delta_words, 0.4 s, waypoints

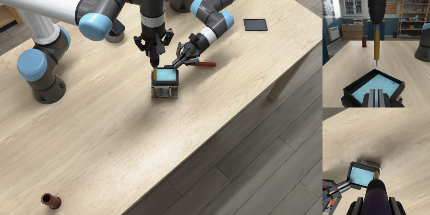R -25 824 649, 1 100 -1, -96 0 -28, 35. L 68 1005 724, -74 25 -62, -64 0 77, 4. Camera 1163, 0 89 46, 100 0 0

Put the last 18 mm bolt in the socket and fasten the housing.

R left 8 down 16 tipaway 0 close 12 L left 3 down 4 near 2 tipnear 1 open 3
